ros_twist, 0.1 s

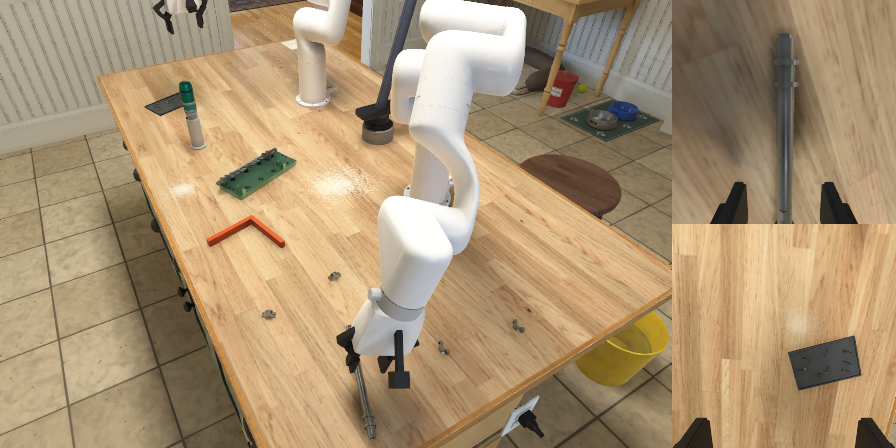R 422 -499 270, -1 0 -100, 100 9 -1, 89. L 490 706 65, 24 -9 -97, 90 -34 26, 50. Camera 769 1074 771, -38 -65 -66, -87 50 0

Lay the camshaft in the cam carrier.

right_twist: {linear: {x: 0.000, y: 0.000, z: 0.000}, angular: {x: 0.00, y: 0.00, z: 0.00}}
right_gripper: {position: 0.089}
left_twist: {linear: {x: 0.016, y: -0.009, z: -0.045}, angular: {x: 0.00, y: 0.00, z: 0.00}}
left_gripper: {position: 0.039}
